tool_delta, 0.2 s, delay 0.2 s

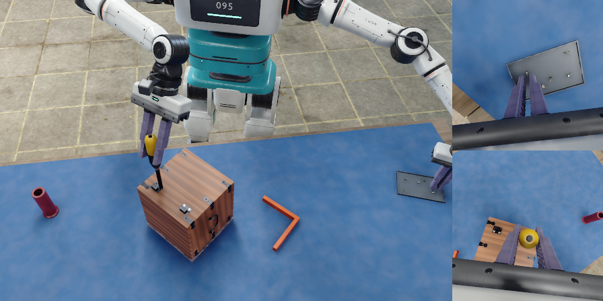R -175 739 583, -24 89 -39, -85 0 53, 30. L 686 1062 719, 0 100 0, -92 0 39, 9. Base. Camera 1091, 0 78 63, 100 -1 0

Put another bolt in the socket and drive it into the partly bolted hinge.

R497498449499499503470 L500499513500500501501 B500500500
